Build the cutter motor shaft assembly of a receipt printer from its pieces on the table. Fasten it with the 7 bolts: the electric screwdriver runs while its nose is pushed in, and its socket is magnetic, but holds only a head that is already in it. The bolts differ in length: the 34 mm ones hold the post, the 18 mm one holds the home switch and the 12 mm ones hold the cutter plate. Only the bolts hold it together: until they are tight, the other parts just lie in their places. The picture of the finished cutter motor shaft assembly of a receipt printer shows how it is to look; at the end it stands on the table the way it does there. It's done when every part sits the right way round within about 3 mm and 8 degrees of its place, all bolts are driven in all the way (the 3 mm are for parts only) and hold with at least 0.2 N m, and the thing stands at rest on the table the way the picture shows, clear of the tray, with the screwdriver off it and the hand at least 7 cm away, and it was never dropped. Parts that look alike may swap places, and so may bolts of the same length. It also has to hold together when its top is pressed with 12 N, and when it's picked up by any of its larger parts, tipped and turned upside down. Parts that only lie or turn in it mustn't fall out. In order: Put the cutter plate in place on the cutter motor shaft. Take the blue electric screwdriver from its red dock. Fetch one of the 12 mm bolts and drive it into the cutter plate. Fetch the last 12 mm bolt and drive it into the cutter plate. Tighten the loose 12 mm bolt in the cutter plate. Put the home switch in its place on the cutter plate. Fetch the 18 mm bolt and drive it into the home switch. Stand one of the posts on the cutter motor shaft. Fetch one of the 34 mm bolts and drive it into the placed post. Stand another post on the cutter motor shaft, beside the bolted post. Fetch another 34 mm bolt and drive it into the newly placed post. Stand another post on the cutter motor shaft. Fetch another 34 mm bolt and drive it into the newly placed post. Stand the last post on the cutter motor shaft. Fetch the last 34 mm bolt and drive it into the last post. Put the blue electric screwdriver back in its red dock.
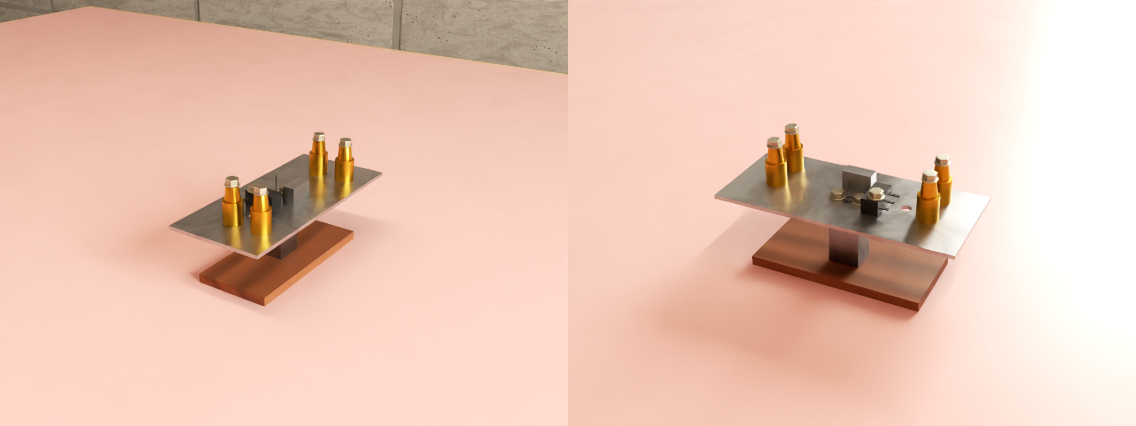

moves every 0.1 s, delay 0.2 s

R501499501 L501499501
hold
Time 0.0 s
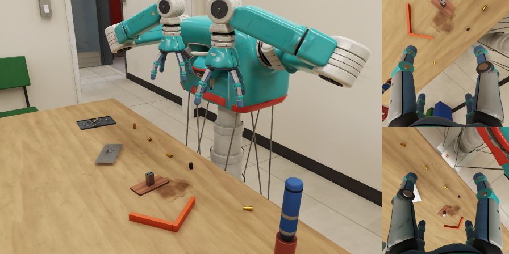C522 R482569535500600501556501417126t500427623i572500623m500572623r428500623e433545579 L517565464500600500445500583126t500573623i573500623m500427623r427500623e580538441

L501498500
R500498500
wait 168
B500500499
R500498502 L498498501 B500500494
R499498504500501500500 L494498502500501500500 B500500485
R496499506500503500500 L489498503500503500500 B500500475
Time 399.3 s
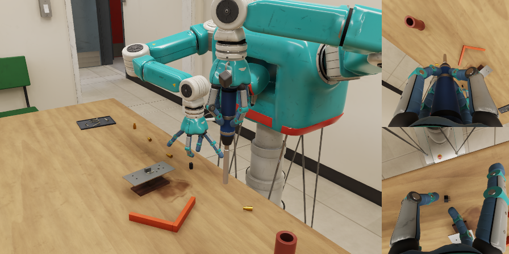C522 R501625499501600501457501410035t500473622i593500611m500521621r406500610e451560552 L516564418500600500416501446024t500517621i518500622m500480622r481500622e584520395

Rt500500499 Li462501468r539501467
Li462501468r539501467
Li462501468r539501467
Li462501468r539501467
Rt500500501 Li462501468r539501467
Li462501468r539501467
Li462501468r539501467
Li462501468r539501467
Li462501468r539501467
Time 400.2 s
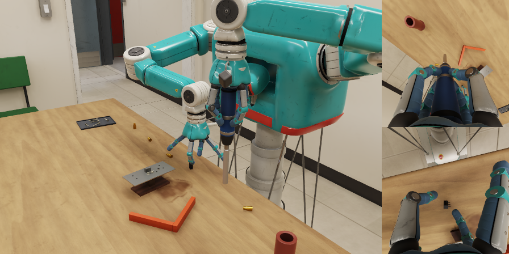C522 R502629500501600501459502409043t500472624i596500609m500528623r404500609e453563551 L516564418500600500416501446024t500517621i518500622m500480622r481500622e584520395

Li462501468r539501467
Li462501468r539501467
Li462501468r539501467
Li462501468r539501467
Li462501468r539501467
Li462501468r539501467
Li462502468r539501467
Li462502468r539501467
Li462502468r539502467
Li462502468r539502467
Li462502468r539502467
Li462502468r539502467
Li462502468r539502467
Li462502468r539502467
Li462502468r539502467
Li462502468r539502467
Li462502468r539502467
Li462502468r539502467
Li462502468r539502467
Li462502468r539502467
Li462502468r539502467
Li462502468r539502467
Li462502468r539502467
Li462502468r539502467
Li462502468r539502467
Li462502468r539502467
Li462502468r539502467
Li462502468r539502467
Li462502468r539502467
Li462502468r539502467
Li462502468r539502467
Li462502468r539502467
Li462502468r539502467
Li462502468r539502467
Li462502468r539502467
Li462502468r539502467
Li462502468r539502467
Li462502468r539502467
Li462502468r539502467
Li462502468r539502467
Li462502468r539502467
Li462502468r539502467
Li462502468r539502467
Li462502468r539502467
Li462502468r539502467
Li462502468r539502467
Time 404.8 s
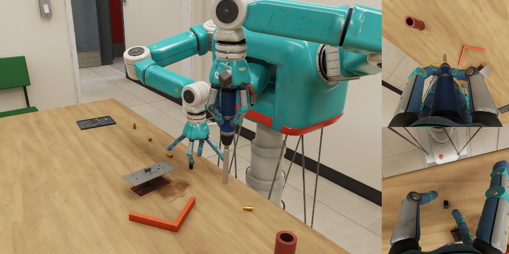C522 R502629500501600501459502409043t500472624i596500609m500528623r404500609e453563551 L516564418500600500416501446024t500517621i518500622m500480622r481500622e584520395

Li462502468r539502467
Li462502468r539502467
Li462502468r539502467
Li462502468r539502467
Li462502468r539502467
Li462502468r539502467
Li462502468r539502467
Li462502468r539502467
Li462502468r539502467
Li462502468r539502467
Li462502468r539502467
Li462502468r539502467
Li462502468r539502467
Li462502468r539502467
Li462502468r539502467
Li462502468r539502467
Li462502468r539502467
Li462502468r539502467
Li462502468r539502467
Li462502468r539502467
Li462502468r539502467
Li462502468r539502467
Li462502468r539502467
Li462502468r539502467
Li462502468r539502467
Li462502468r539502467
Li462502468r539502467
Li462502468r539502467
Li462502468r539502467
Li462502468r539502467
Li462502468r539502467
R500499500500503500500t500506500m500491500 Li462502468r539502467
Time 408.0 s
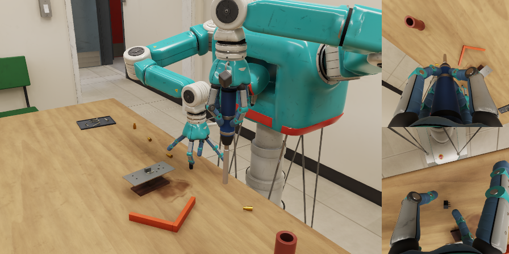C522 R502629500501600501459502409043t500472624i596500609m500528623r404500609e453563551 L516564418500600500416501446024t500517621i518500622m500480622r481500622e584520395

R499499500500509500500m500489500 Li462502468r539502467
R498499499500517500500t500506500m500494500 Li462502468r539502467
R496499499500526501500t500506500m500495500e500503502 Li462502468r539502467
R495499498500531501500t500504499m500496499 Li462502468r539502467
R495498497500533500500t500507497i497500503m500490496r503500502 Li462502468r539502467
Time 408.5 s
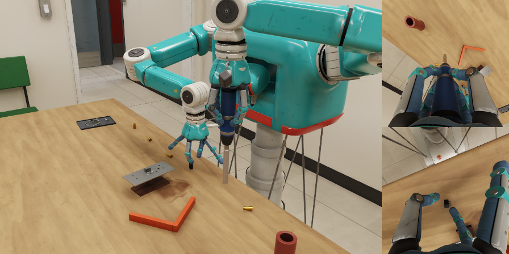C522 R501629499501600501443502418029t500478624i596500609m500520623r404500609e453564552 L516563418500600500416501446024t500517621i518500622m500480622r481500622e584520395

R495499498499531500500t500509495i495500504m500485493r505500504 Li462502468r539502467
R496501499499526500500t500501501i501500500m500501501r499500499 Li462502468r539502467
R497503499500519500500 Li462502468r539502467
R499506499500510500500m500508504 Li462502468m500539468r539502467
R500507499500504501500t500498501 Li462502468r539502467
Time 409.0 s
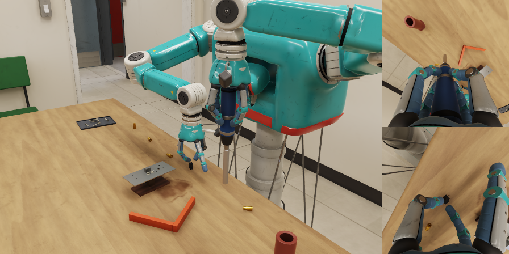C522 R498630498501600500408501460012t500485621i594500611m500511621r406500610e453567554 L516564418500600500416501446024t500517621i518500622m500480622r481500622e584520395

R501506500 Li462502468r539502467
R502504501500500500500 Li462502468r539502467
R502502501 Li462502468r539502467
R502500501 Li462502468r539502467
R503498502 Li462502468r539502467
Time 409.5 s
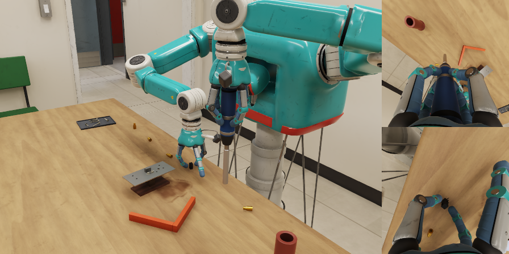C522 R498634498501600501406501466021t500482623i596500608m500517623r404500608e454570554 L516564418500600500416501446024t500517621i518500622m500480622r481500622e584520395

R504497502 Li462502468r539502467
R504497502 Li462502468r539502467
R503496502 Li462502468r539502467
R503496502 Li462502468r539502467
R504496501 Li462502468r539502467
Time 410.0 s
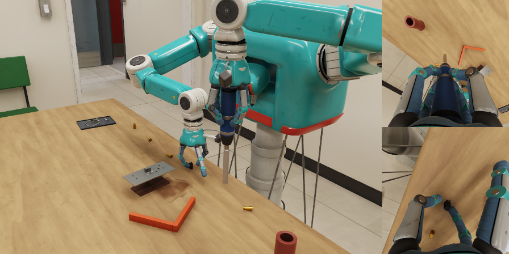C522 R499634499501600500406501466021t500482623i596500608m500517623r404500608e454571554 L516564418500600500416501446024t500517621i518500622m500480622r481500622e584520395

R504497501 Li462502468r539502467
R504497502 Li462502468r539502467
R504497502 Li462502468r539502467
R503498502t500497500m500504500 Li462502468r539502467
R502499502 Li462502468r539502467
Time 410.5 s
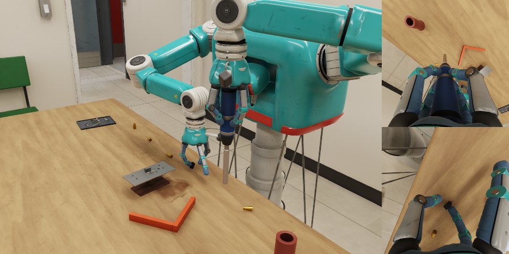C522 R501633499501600500406501466021t500482623i596500608m500517623r404500608e454571554 L516564418500600500416501446024t500517621i518500622m500480622r481500622e584520395

R502500502t500495500m500506500 Li462502468r539502467
R501501501m500504500 Li462502468r539502467
R501502500 Li462502468r539502467
R501502500 Li462502468r539502467
R500502500 Li462502468r539502467
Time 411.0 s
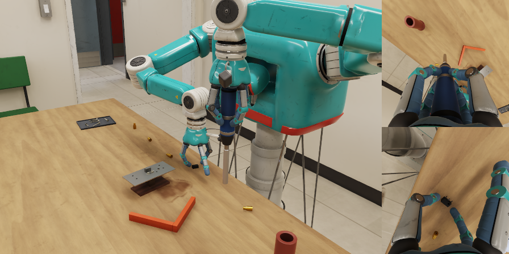C522 R501633500501600500406501466032t500477623i596500608m500523623r404500608e455571554 L516563418500600500416501446024t500517621i518500622m500480622r481500622e584520395

R500502500 Li462502468r539502467
Li462502468r539502467
R501499501 Li462502468r539502467
Li462502468r539502467
Li462502468r539502467
Li462502468r539502467
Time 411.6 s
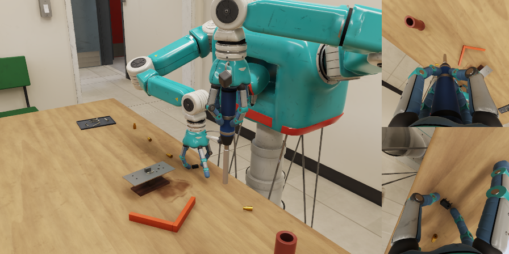C522 R501635500501600500406501466033t500477623i596500608m500523623r404500608e455572554 L516563418500600500416501446024t500517621i518500622m500480622r481500622e584520395

Li462502468r539502467
Li462502468r539502467
Li462502468r539502467
Li462503468r539502467
Li462503468r539502467
Li462503468r539502467
Li462503468r539502467
Li462503468r539502467
Li462503468r539502467
Li462503468r539502467
Li462503468r539502467
Li462503468r539502467
Li462503468r539502467
Li462503468r539502467
Li462503468r539502467
Li462503468r539502467
Li462503468r539503467
Li462503468r539503467
Li462503468r539503467
Li462503468r539503467
Li462503468r539503467
Li462503468r539503467
Li462503468r539503467
Li462503468r539503467
Li462503468r539503467
Li462503468r539503467
Li462503468r539503467
Li462503468r539503466
Li462503468r539503466
Li462503468r539503467
Li462503468r539503467
Li462503468r539503467
Li462503468r539503466
Li462503468r539503466
Li462503468r539503466
Li462503468r539503467
Li462503468r539503467
Li462503468r539503466
Li462503468r539503466
Li462503468r539503466
Li462503468r539503466
Li462503468r539503466
Li462503468r539503466
Li462503468r539503466
Li462503468r539503467
Li462503468r539503467
Li462503468r539503467
Li462503468r539503466
Li462503468r539503466
Li462503468r539503467
Li462503468r539503467
Li462503468r539503467
Li462503468r539503467
Li462503468r539503467
Li462503468r539503467
Li462503468r539503467
Li462503468r539503467
Li462503468r539503467
Li462503468r539503467
Li462503468r539503467
Li462503468r539503467
Li462503468r539503467
Li462503468r539503467
Li462503468r539503467
Li462503468r539503467
Li462503468r539503467
Li462503468r539503467
Li462503468r539503467
Li462503468r539503467
Li462503468r539503467
Li462503468r539503467
Li462503468r539503467
Li462503468r539503467
Li462503468r539503467
Li462503468r539503467
Li462503468r539503467
Li462503468r539503467
Li462503468r539503467
Li462503468r539503467
Li462503468r539503467
Li462503468r539503467
Li462503468r539503467
Li462503468r539503467
Li462503468r539503467
Li462503468r539503467
Li462503468m500539469r539503467
Li462503468r539503467
Li462503468r539503467
Li462503468r539503467
Li462503468r539503467
R500499500500499500500 Li462503468r539503467
R500499499500498500500t500502500m500498500 Li462503468r539503467
R500499499t500506500m500495500 Li462503468r539503467
Li462503468r539503467
Rt500506500m500495500 Li462503468r539503467
